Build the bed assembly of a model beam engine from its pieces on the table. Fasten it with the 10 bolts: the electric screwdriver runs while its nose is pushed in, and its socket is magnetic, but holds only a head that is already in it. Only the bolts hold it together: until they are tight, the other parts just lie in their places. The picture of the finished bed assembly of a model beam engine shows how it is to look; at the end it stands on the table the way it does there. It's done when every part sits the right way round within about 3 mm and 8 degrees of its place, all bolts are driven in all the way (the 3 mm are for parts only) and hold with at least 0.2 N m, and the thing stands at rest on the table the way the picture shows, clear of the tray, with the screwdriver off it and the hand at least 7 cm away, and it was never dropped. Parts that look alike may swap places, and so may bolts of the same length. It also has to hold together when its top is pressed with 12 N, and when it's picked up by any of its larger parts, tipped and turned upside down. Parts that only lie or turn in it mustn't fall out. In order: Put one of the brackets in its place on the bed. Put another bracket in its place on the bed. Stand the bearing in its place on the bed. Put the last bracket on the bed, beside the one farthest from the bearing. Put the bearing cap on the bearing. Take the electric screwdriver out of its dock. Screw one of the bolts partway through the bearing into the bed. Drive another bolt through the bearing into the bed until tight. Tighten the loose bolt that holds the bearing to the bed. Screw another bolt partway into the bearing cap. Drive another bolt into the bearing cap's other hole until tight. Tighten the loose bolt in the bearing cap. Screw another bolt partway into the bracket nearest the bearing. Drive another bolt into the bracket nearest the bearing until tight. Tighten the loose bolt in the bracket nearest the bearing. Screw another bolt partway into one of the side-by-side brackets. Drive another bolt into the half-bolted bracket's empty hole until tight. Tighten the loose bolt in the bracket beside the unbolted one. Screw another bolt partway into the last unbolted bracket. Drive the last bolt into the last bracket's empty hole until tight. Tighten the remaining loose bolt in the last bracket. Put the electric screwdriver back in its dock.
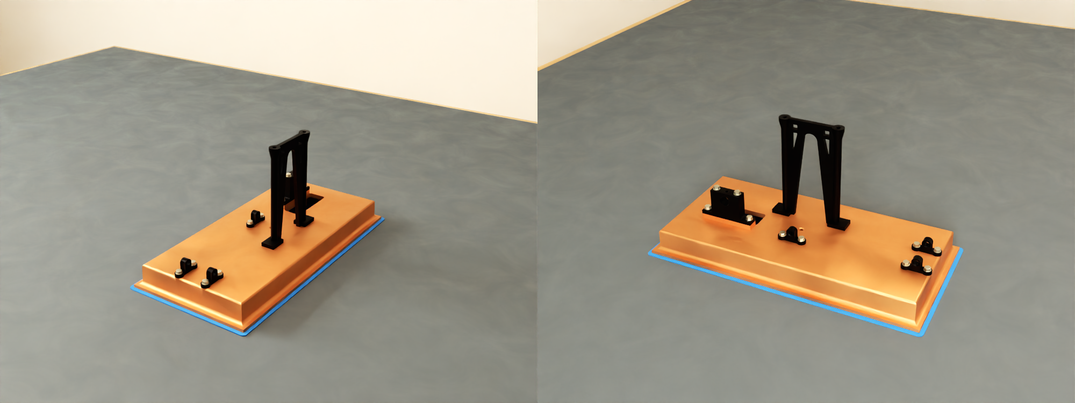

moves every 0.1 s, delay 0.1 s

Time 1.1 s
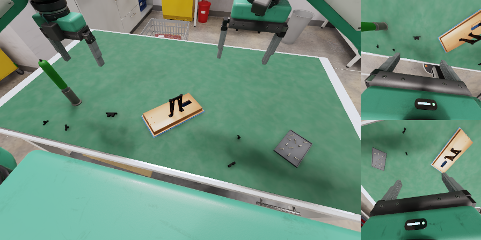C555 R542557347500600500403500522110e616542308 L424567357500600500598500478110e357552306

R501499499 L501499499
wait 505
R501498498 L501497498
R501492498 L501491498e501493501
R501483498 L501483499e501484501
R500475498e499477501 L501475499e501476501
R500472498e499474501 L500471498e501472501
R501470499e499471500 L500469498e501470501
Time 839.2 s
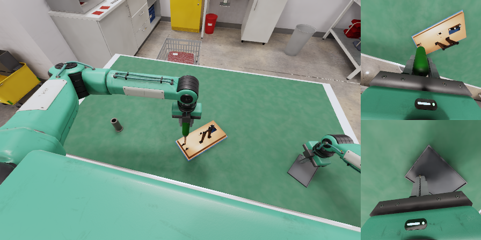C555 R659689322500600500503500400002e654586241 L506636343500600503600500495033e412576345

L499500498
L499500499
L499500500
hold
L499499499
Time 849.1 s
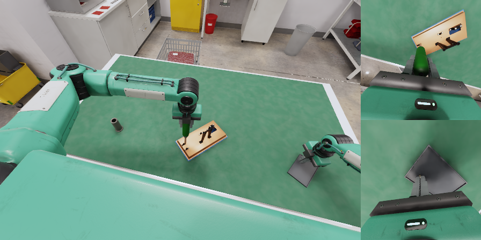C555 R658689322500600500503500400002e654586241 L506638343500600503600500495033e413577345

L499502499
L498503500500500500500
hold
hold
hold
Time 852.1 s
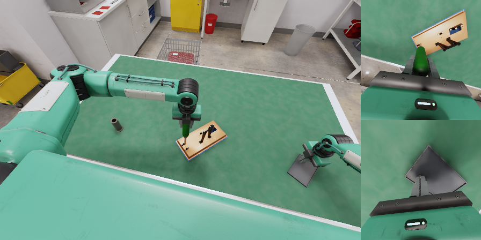C555 R658689322500600500503500400002e654587241 L506639343500600503600500495033e413578345

hold
hold
hold
hold
hold
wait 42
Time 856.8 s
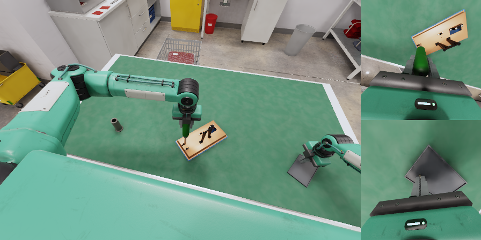C555 R659689322500600500503500400002e654587241 L506639343500600503600500495033e413578345

hold
R498490500 L498499499
R497479500500499500500 L498496499
R483473501501491501500 L498494499
R463474501503482503500 L498492499
R450478502504474504500 L499489499
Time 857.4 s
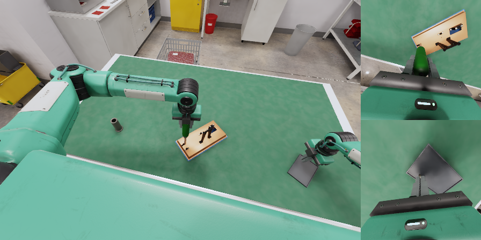C555 R654681322499600501512501401002e656582238 L506638343500600503600500495033e412577345

R446484502505470504500 L500489499
R448489503506468504500 L500487499
R451491504507467504500 L499485499
R454491504507468504500 L499482500
R455491503508467503500 L500481500499501499500
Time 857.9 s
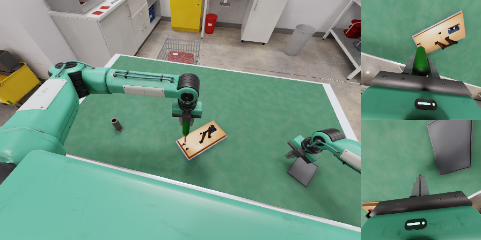C555 R628675324490599509561513422002e657582237 L506632343500600503600500495033e413574345

R457491502509467503500 L501479502496502495500
R458491501509468503500e499501506 L502478505493504491500
R458491502510468503500 L501479508491505488500
R458491503511468502500 L501483508491505486500
R459491502512469502500 L499487507491505485500e479503491
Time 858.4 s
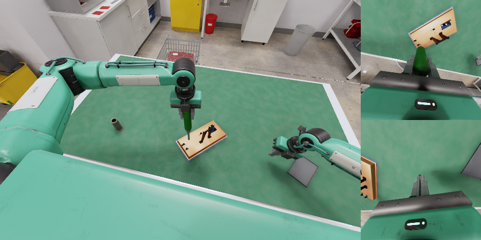C555 R607670325478596515593526472002e656583239 L507622346513599492598486489033e406573343

R460491502512469502500 L498490506492505485500
R460491503513469502500 L498492505493505484500
R460491503513470501500 L498495502494504483500
R457490503514470501500 L499497500495503483500
R456488503515470501500 L499497499497502483500
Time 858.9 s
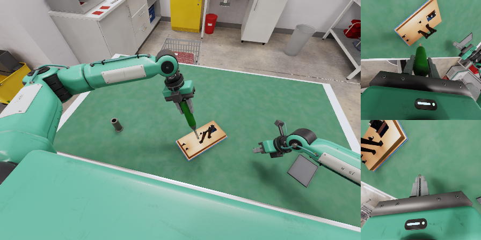C555 R586666327465592521591527531002e654586243 L507619348539589477589457485033e394579337

R454487502516470502500e495506515 L501497497498502484500
R452487502517471502500 L502497495499501485500
R450487503517472501500 L504497494499501487500
R447486503517473501500 L505496495500500490500
R449485504515477501500 L505497495500500493500
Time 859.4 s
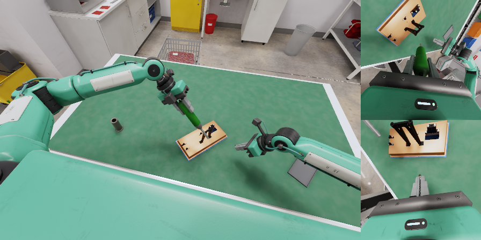C555 R562660328451584525561512578002e651591251 L509618347560575474574435484033e388585330

R454484505512483501500 L504497495500500494500
R465484506508490500500 L503497496
R477485506e492501519 L501497497500500498500
R488489504
hold
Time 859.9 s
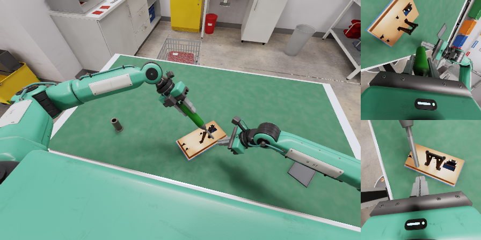C555 R543653331445580526543500591002e646594261 L511618346565571474570430484033e387586329

R500498499
hold
hold
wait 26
R499499499
R497499499
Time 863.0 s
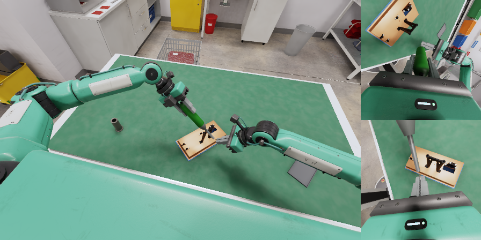C555 R543652331445580526543500590002e646593261 L510618346565571474570430484033e387586329

R495499499
R495498499
R495496500
R496496499
hold
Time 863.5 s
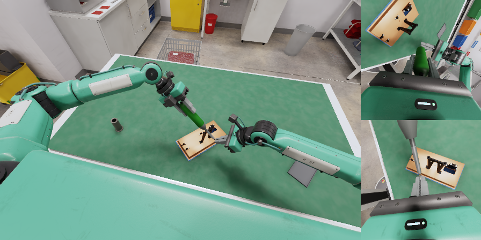C555 R541651332445580526543500590002e645594262 L510618346565571474570430484033e387586329

R499498499
R499498499
hold
R498499499 L500499499
R498499500
R498499500
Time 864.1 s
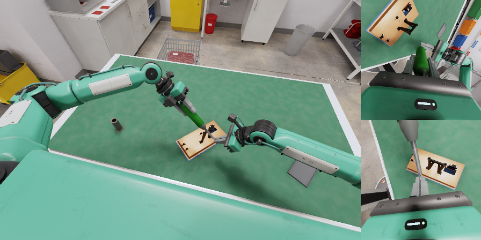C555 R540651332446580526543500590002e644594263 L510617346565571474570430484033e387586329

hold
R498499500
hold
R497498500
hold
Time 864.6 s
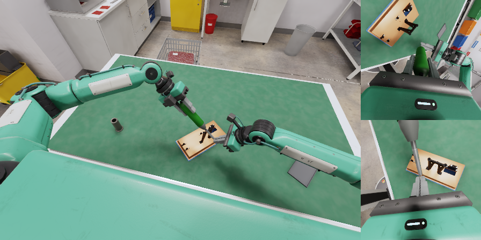C555 R540651332446580526543500590002e644595263 L510617346565572474570431484033e387586329

R497497500
R497496500
R497495500
R497495500
R496495500
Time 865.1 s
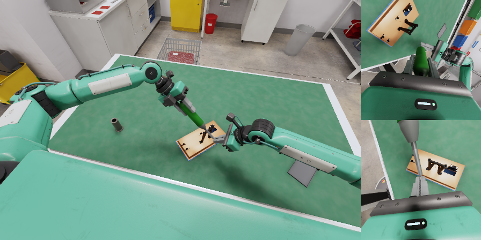C555 R539651332446580526543500590002e644595264 L510617346565571474570430484033e387586329

hold
R498495500
R498496501
R497497501
R497499500
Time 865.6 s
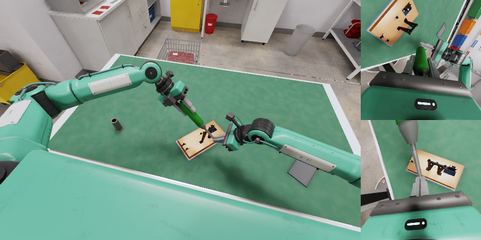C555 R539650333446580526543500590002e643595264 L510617346565571474570430484033e387586329

R499499498 L502500498500500499500
R500500497
R500500497
R500500498 L501500497
hold
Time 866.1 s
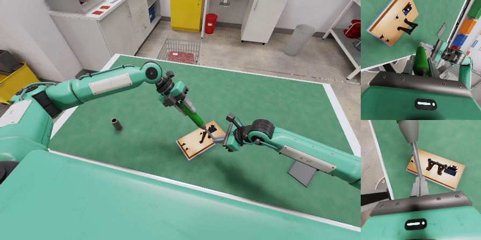C555 R539651332446580526543500590001e644595264 L510617346565571474570430484033e387586329

hold
hold
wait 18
R500499499
R502501498
R503502497
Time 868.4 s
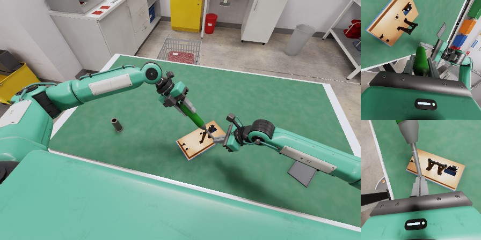C555 R539651332445580526543500590001e644595263 L510618346565571474570430484033e387586329

R504504496
R504503496
R503503497
hold
R500501498
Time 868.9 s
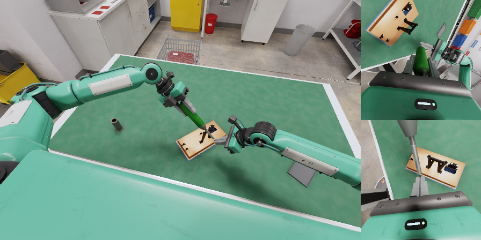C555 R541653331445580526543500590001e645595261 L510618346565571474570430484033e387586329

hold
hold
hold
hold
hold
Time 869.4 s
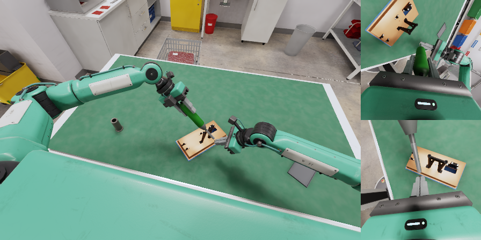C555 R541653331445580526543500590001e645595261 L510618346565571474570430484033e387586329

hold
hold
hold
hold
hold
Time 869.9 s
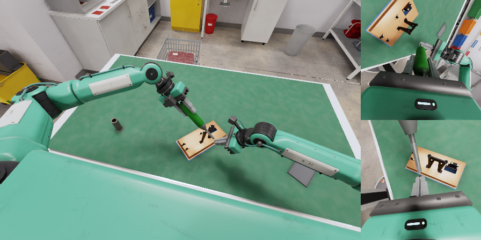C555 R541653331445580526543500590002e645595261 L510618346565571474570430484033e387586329

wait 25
R500498499
R500496500
R499494500
R498494500
R498493500
R498494501
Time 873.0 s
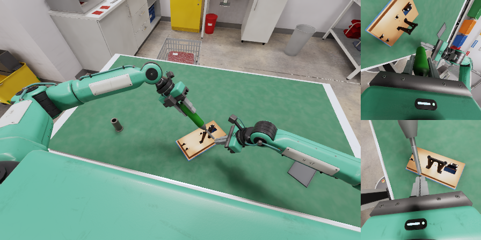C555 R541652331445580526543500590002e645594262 L510618346565571474570430484033e387586329

R498496501
R498497501
hold
R498497500
hold
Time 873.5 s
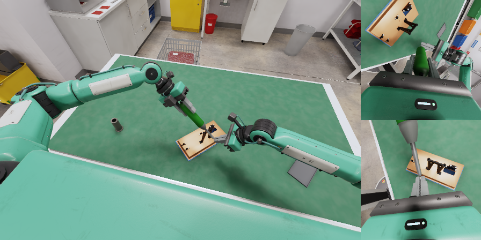C555 R540650332446580526543500590002e644594263 L510617346565571474570430484033e387586329

hold
R498498500
R498499500
R498499500
R498499500
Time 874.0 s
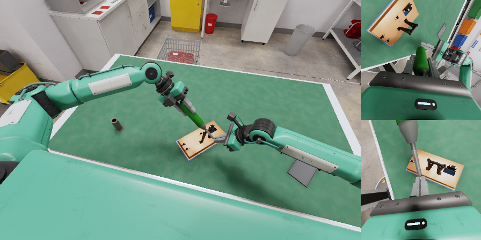C555 R540650332446580526543500590002e644595263 L510617346565571474570430484033e387586329

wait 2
R498497499
R497496499
R496495500
R496495500
R496494500
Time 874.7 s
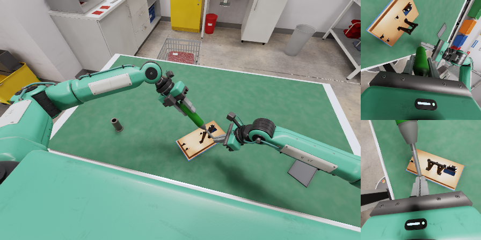C555 R539650332446580526543500590002e644595264 L510617346565571474570430484033e387586329

R496494500
R497494500
hold
R498496500
R498497501
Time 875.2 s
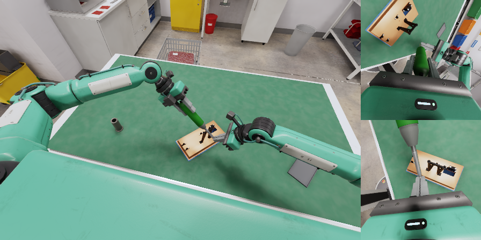C555 R539649333446580526543500590002e644594264 L510617346565571474570430484033e387586329

R499498500
R500499499
R500500498
R500502499
R500502499
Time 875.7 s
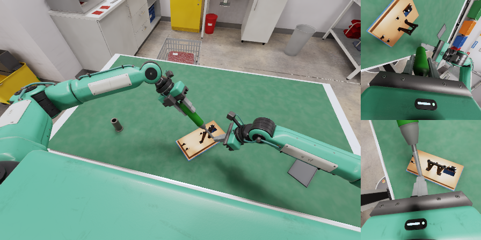C555 R540650332446580526543500590000e644595264 L510617346565572475570431484033e387586329

R500499499500500500500 L499498499500500499500
L499497499
hold
hold
hold
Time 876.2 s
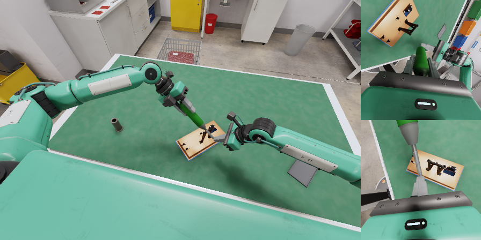C555 R540650332446580526543500590000e644595264 L510617346565572475570431484033e387586329

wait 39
R499499499500500500515
hold
hold
hold
R502497497 L498497500500500500500
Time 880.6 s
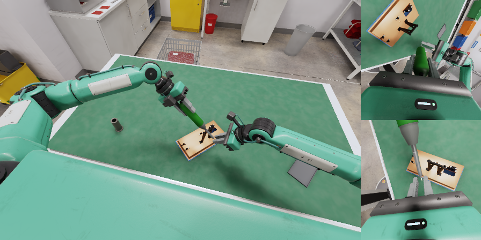C555 R539650333446580525543500590015e644595264 L510617346565572475570430484033e387586329

R510491494 L491492504499500502500
R521487489499500498500 L485489507499499508500
R535488484497500492500 L484493507499497518500
R546493481494500487500 L489499503500494526500
R553499479491500482500 L496503497502491530500
